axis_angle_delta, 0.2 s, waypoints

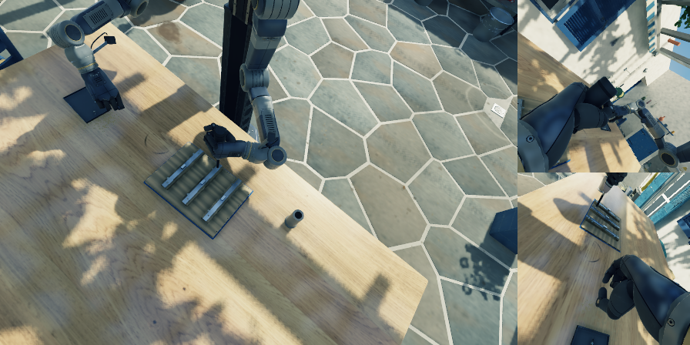R 433 -116 94, 0 0 -100, 14 99 0, 2, tips 18 35 107, 19 59 108, 6 44 74, -10 40 66, -21 39 60. L 330 218 214, -9 -99 7, -99 8 -14, 0, tips 36 -63 102, 20 -35 71, 5 -34 71, -9 -30 67, -21 -29 65. Base. Camera 662 555 907, -42 -15 -89, -63 76 17

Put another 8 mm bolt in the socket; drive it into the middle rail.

right position: 0.0 0.0 0.0; gripper: 0.1; thumb: 0.0 0.0 0.0; index: 0.0 0.0 0.0; middle: 0.0 0.0 0.0; ring: 0.0 0.0 0.0; little: 0.0 0.0 -0.1
left position: 0.0 0.0 -0.1; rotation: 0.99 -0.15 0.01 0.4; thumb: -0.2 -0.2 -0.1; index: 0.2 -0.9 -1.4; middle: 0.0 -0.9 -1.3; ring: -0.2 -1.1 -1.5; little: -0.1 -1.2 -1.9
base: 0.0 0.0 0.0
